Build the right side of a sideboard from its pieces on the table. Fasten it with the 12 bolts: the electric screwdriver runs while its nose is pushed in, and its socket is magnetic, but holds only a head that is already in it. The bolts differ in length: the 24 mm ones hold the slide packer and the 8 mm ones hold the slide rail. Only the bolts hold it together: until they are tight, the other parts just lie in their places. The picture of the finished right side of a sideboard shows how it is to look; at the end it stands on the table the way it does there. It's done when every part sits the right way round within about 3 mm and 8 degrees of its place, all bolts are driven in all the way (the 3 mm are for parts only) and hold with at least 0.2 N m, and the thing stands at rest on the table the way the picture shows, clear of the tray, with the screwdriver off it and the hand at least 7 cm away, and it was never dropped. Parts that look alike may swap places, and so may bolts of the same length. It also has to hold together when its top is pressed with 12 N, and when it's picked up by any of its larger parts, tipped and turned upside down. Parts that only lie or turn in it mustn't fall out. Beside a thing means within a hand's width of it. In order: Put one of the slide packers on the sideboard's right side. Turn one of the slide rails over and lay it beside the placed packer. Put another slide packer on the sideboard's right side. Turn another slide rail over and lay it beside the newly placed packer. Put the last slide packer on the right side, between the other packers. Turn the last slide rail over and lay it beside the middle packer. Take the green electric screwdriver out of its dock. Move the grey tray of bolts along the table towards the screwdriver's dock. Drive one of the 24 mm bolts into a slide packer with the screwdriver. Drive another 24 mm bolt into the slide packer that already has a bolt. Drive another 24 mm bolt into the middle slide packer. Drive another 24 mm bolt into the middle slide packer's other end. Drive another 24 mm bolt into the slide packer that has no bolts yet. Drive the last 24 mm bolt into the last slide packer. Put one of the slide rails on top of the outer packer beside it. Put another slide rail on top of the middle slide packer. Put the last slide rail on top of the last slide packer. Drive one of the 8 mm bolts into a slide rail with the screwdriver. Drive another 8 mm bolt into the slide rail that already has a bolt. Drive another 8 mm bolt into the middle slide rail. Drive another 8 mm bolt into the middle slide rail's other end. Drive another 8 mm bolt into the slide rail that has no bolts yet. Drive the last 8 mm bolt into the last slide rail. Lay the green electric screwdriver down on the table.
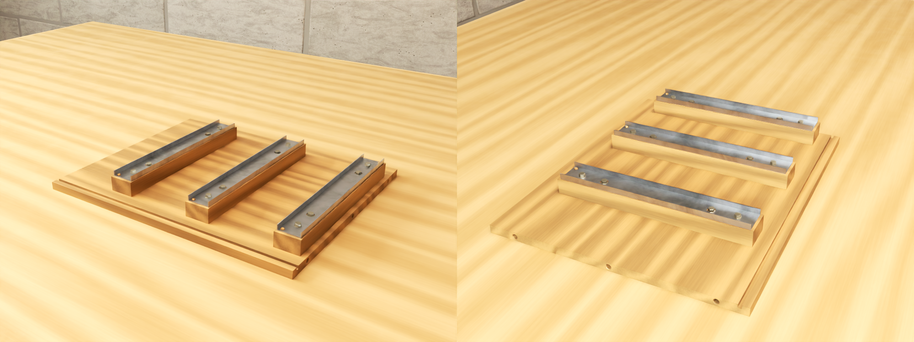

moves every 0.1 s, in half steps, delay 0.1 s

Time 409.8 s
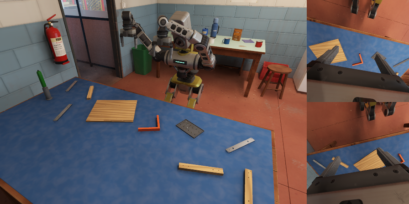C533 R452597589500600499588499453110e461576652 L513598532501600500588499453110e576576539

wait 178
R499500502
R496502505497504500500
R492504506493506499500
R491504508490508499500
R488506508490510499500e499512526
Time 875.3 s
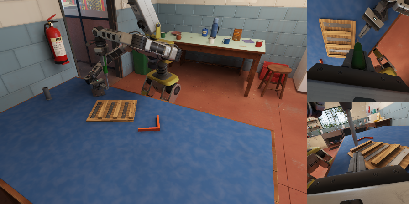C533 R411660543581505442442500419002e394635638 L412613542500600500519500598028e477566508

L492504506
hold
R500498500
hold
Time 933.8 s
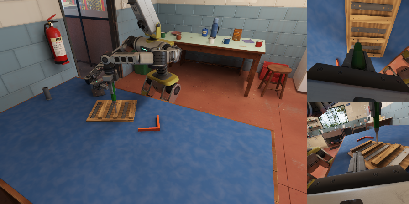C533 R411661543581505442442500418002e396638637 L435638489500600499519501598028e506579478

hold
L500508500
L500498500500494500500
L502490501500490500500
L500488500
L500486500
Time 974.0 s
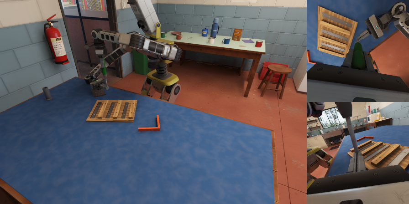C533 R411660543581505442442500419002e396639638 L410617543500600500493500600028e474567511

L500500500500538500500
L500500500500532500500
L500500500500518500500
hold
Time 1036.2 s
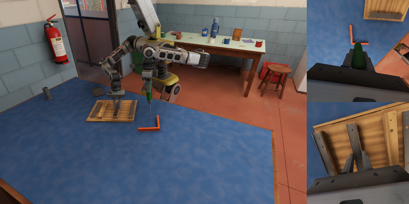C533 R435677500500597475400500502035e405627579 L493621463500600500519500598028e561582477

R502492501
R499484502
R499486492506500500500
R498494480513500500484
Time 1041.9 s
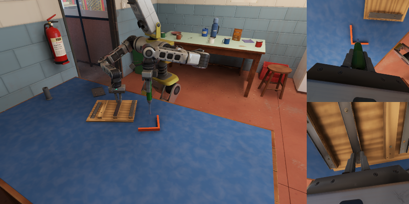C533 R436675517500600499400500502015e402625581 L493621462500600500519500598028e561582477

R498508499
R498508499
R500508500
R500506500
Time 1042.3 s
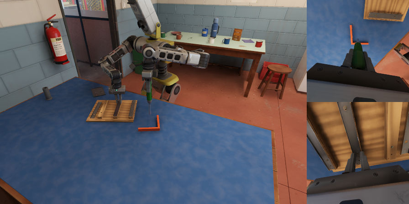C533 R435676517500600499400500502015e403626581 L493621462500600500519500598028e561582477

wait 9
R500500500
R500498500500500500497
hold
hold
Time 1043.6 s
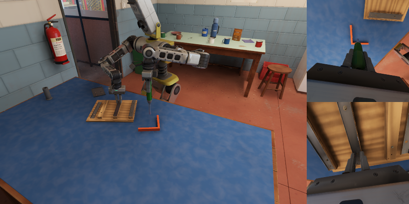C533 R435676517500600500400500502012e403626581 L493621462500600500519500598028e561582477

R500500500500500500488
hold
R502502501
R502504501
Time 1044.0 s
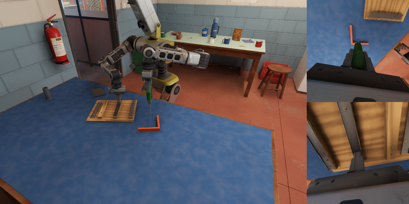C533 R435676517500600500400500502000e403626581 L493621462500600500519500598028e561582477

R500506500
R500506500
R500506500
hold
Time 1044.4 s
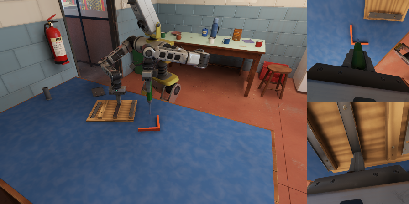C533 R435677517500600499400500502000e403626581 L493620463500600500519500598028e561582477

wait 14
R500492500
R502474501500500500514
R487458494497500500508
R466452484493500499507
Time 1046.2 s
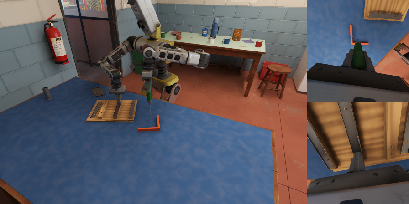C533 R436675517500600500400500502012e403625581 L493621462500600500519500598028e561582477

R441466476490500499500
R424488469486500501520
R416502466483500501500
R412504464483500501512
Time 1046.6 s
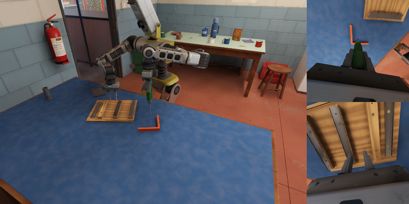C533 R424668512500600492400501502030e399621583 L493621462500600500519500598028e561582477

R412504464483500501500
R414504466483500501505
R425502470484500500500
R444502479489500501500
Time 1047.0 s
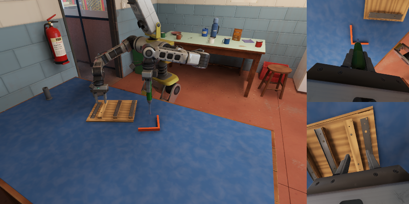C533 R405669504500598480400500502047e396620586 L493621462500600500519500598028e561582477

R469502487493500502500
hold
hold
hold
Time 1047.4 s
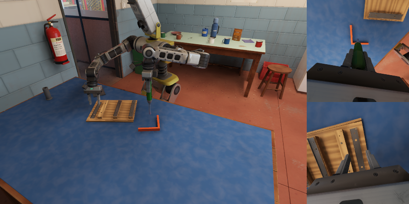C533 R397669500499597474400500502047e396619587 L493621462500600500519500598028e561582477

hold
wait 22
R499504502500500500491
R499518502501500498500
R499532502501500498492
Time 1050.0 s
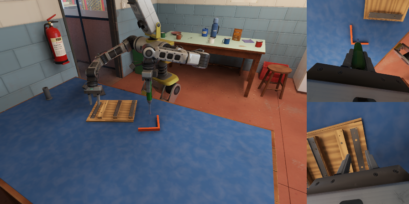C533 R397670501499597474400500502038e396620587 L493621462500600500519500598028e561582477

R500540500501500498500
R500540500
R500536503
R499526502
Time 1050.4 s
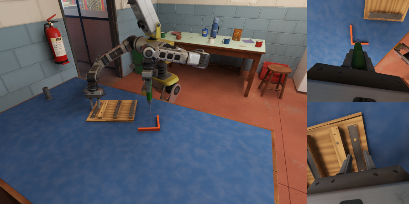C533 R397678501500597475400501502035e397623586 L493621462500600500519500598028e561582477

R500514500
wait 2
R500500500500500500503
hold
R500500500500500500465
hold
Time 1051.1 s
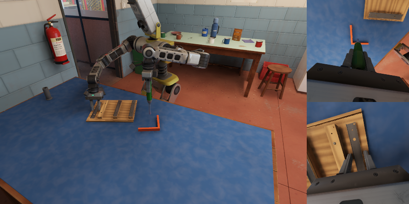C533 R397681501500597475400501502035e398624586 L493621462500600500519500598028e561582477

hold
hold
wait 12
R500496500
R502482501
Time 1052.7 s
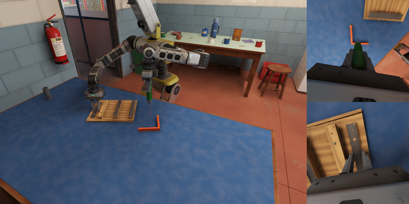C533 R397681501500597475400501502024e398624586 L493621462500600500519500598028e561582477

R502466501
R504446501
R513434500
R537444497
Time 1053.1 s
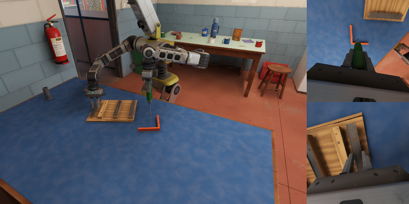C533 R397674501500597475400501502024e396621587 L492621462500600500519500598028e561582477

R558466497
R554484499
R537492500500498500500
R518496500
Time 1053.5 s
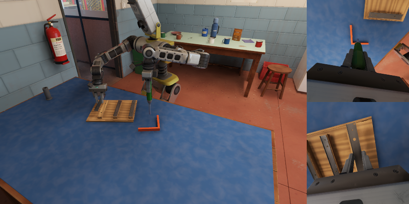C533 R407666500500597475400501502024e396619585 L493621462500600500519500598028e561582477

hold
hold
hold
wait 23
R500512500
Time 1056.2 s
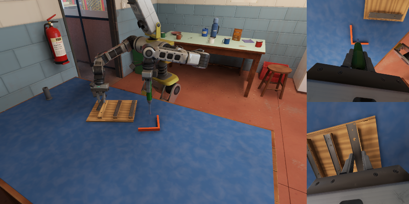C533 R409665500500597475400501501024e397619585 L493621462500600500519500598028e561582477

R500530500
R502544501500502500500
R502546501
R500536500
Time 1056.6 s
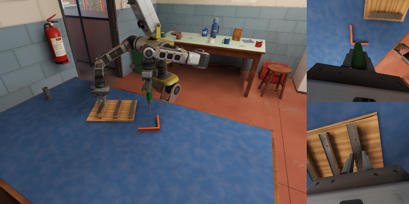C533 R410672500500597475400501502024e397621585 L493621462500600500519500598028e561582477

R500524500
R502514501
hold
hold
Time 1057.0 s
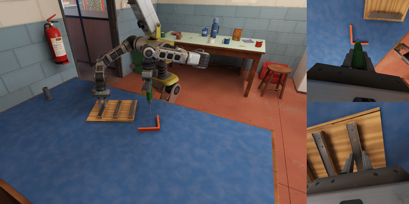C533 R410677500500597475400500502024e398624585 L493621462500600500519500598028e561582477

R497502503
R497502500
R497502497
R500502497
R504502498
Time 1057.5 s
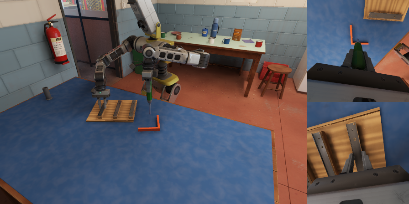C533 R409677500500597475400501502024e399624585 L493621463500600500519500598028e561582477

R504504501
R503504505
R499504504
R495504503
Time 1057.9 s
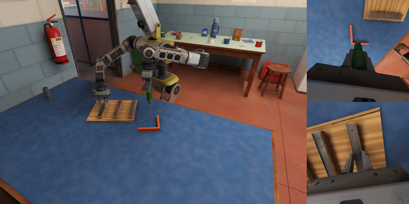C533 R410677500500597475400500502024e398624585 L493621462500600500519500598028e561582477

R496504499
R498504496
R501504498
R503504500
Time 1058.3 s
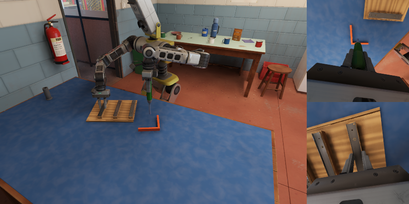C533 R410677500500597475400501502024e399624585 L493620463500600500519500598028e561582477

R502504501
R500504503
R499504502
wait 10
R499504502500500500515
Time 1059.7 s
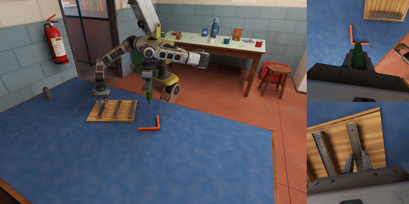C533 R410677500500597475400501502024e398624585 L493621463500600500519500598028e561582477

R499504502500500500507
hold
hold
R500496500
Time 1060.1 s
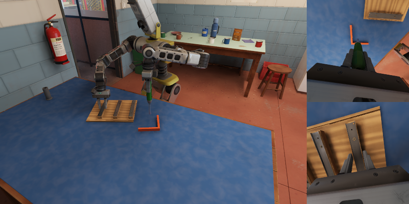C533 R409677501500597475400501502031e398624586 L493621462500600500519500598028e561582477

R500488500
R501484496503500500500
R502490486508500499500
R499496473516500500484
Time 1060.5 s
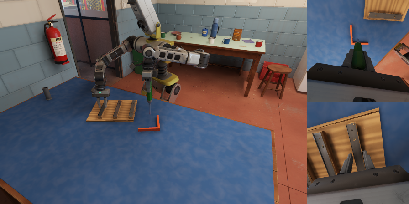C533 R409676500500597476400501502031e398623585 L492621463500600500519500598028e561582477

R499496465521500500500
R500496460524500500500
R500496463523500501500
R499498470517500501500
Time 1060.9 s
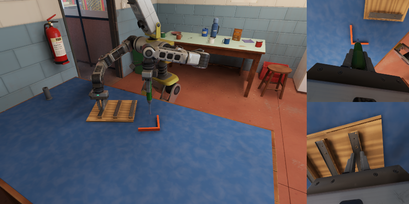C533 R409675493501600491400501502015e409617570 L492621462500600500519500598028e561582477

R499502483510500501500
R498506496
R497508500
R497508500
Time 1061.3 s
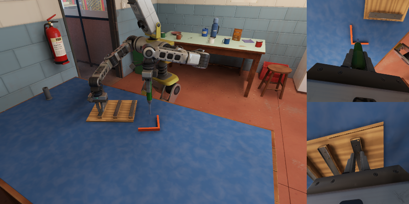C533 R410675489501600500400501502015e421612560 L493621462500600500519500598028e561582477

R500506500
R500506500
R500506500
hold
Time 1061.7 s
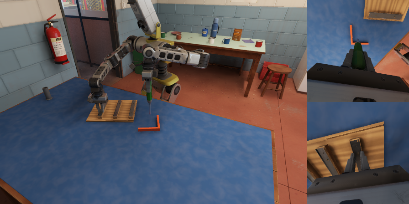C533 R409676489501600499400501502015e421613560 L493621463500600500519500598028e561582477

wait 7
R500504500
R500500500
R500498500500500500497
hold
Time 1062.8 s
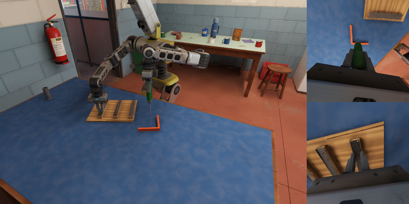C533 R409676489500600500400500502015e422613560 L493621462500600500519500598028e561582477

hold
R500500500500500500488
hold
R500502500
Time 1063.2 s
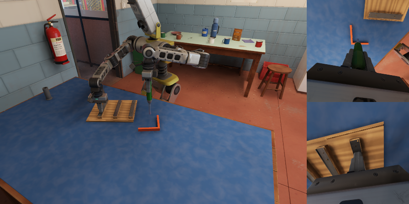C533 R409676489500600500400500502000e422613560 L493621462500600500519500598028e561582477

R500504500
R500506500
R499506502
R499506502
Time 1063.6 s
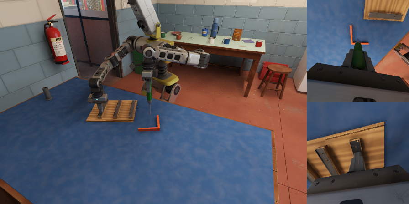C533 R409677489500600500400500502000e422613559 L493621462500600500519500598028e561582477

hold
hold
hold
hold
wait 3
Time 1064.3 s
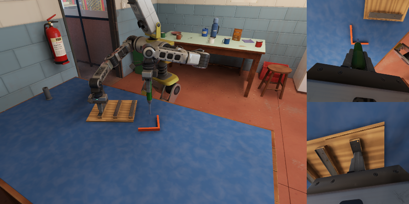C533 R409677489500600499400500502000e422613559 L493621463500600500519500598028e561582477

hold
hold
R499500502
R499488502
R499482510
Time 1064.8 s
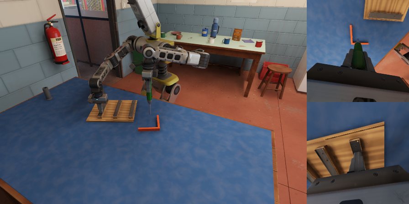C533 R409677489500600500400500502000e422613560 L493621462500600500519500598028e561582477

R501486527
R501498548500500500515
R500502568
R502500581e430534579
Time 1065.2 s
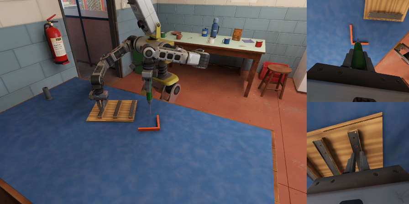C533 R409674496500600499400500502015e412615567 L492621462500600500519500598028e561582477

R504500585
R505500578
R502498562
R502500541
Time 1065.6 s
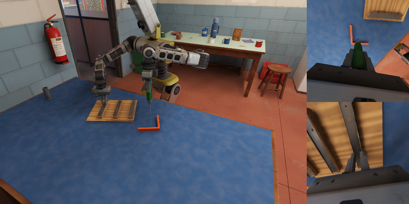C533 R410674514500600499400500502015e398621584 L492621463500600500519500598028e561583477

R500506518
R500508506
R500508500
R500506500
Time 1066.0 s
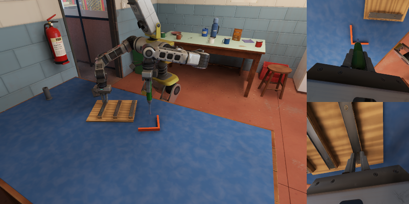C533 R410676517500600500400500502015e396623588 L493621462500600500519500598028e561582477

R500508500
R498506499
hold
hold
hold
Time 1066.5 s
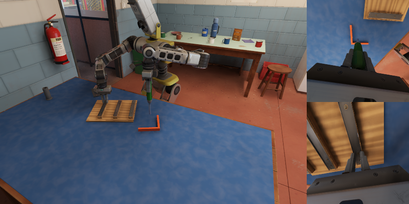C533 R410676517501600500400501502015e396623588 L493621463500600500519500598028e561582477

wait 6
R498502499
R498498499500500500497
hold
hold
R500500500500500500488
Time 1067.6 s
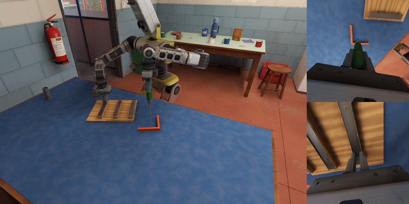C533 R410676517501600500400501502012e396623588 L493621462500600500519500598028e561583477

hold
hold
R500502500
R500506500
R500508500
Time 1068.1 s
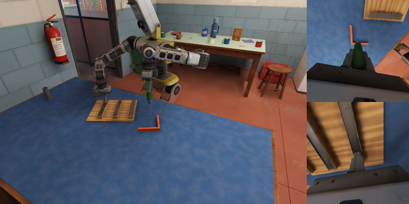C533 R410676517501600500400501502000e396623588 L493621462500600500519500598028e561582477

R500506500
R500504500
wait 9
R500498500
R502486501
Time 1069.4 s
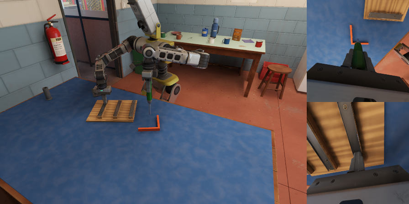C533 R410677517501600500400501502000e396623588 L493621463500600500519500598028e561583477

R500482500
R500488500497500500515
R499496502
R499500502500500500500
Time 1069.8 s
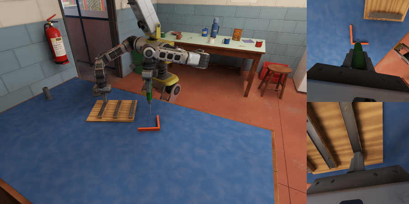C533 R410674517501600499400501502015e395622589 L493621462500600500519500598028e561583477

R500502500
R501506498
R500508500
R500508500
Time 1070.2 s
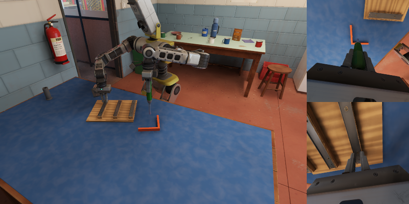C533 R410675517501600499400501502015e396622588 L493621462500600500519500598028e561582477

R500506500
R500506500
R499506502
R497506500
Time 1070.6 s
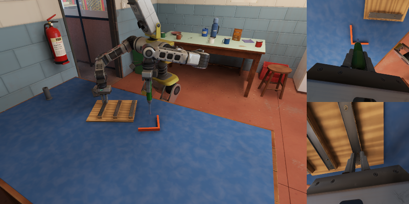C533 R410676517501600499400501502015e396623588 L493621462500600500519500598028e561582477

hold
R500506497
R501506498
R503506503
R500506503
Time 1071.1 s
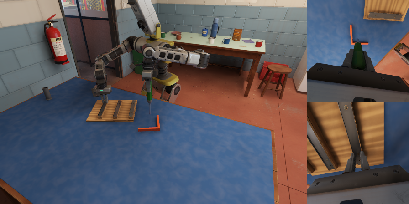C533 R410676517500600499400500502015e396623588 L493621463500600500519500598028e561583477

R497506503
R497506500
R498506499
R501506498
